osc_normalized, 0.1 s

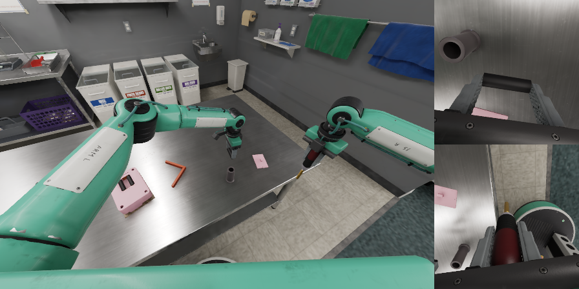R 475 -366 269, 0 0 -100, -87 -50 0, 30. L 651 -91 130, 0 0 -100, 97 25 0, 66. Base. Camera 134 0 709, 70 -2 -71, -3 -100 0

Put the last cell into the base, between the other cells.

[0.003, -0.002, -0.002, 0.000, 0.000, 0.000, 0.83, 0.002, -0.002, -0.002, 0.000, 0.000, 0.000, 0.00, -0.013, 0.015, 0.009]
